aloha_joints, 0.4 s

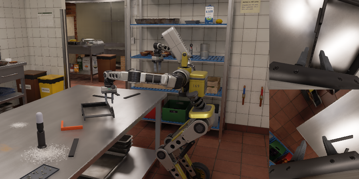R joints 136 62 -105 115 -59 105 -106, 335 -265 236, 0 -1 -100, 34 94 -1, 50. L joints 103 40 -108 73 -78 84 -23, 540 272 65, 0 0 -100, 80 60 0, 34. Torso joints 258. Base. Camera -383 2033 653, 37 -90 -24, -93 -38 -1
[1.797, 0.703, -1.880, 1.274, -1.360, 1.472, -0.396, 0.31, 2.381, 1.089, -1.827, 2.012, -1.034, 1.841, -1.848, 0.46, 0.258, 0.000, 0.000, 0.000]

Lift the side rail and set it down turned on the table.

[1.728, 0.702, -1.892, 1.275, -1.392, 1.399, -0.391, 0.31, 2.381, 1.089, -1.827, 2.012, -1.034, 1.841, -1.848, 0.46, 0.258, 0.000, 0.000, 0.000]
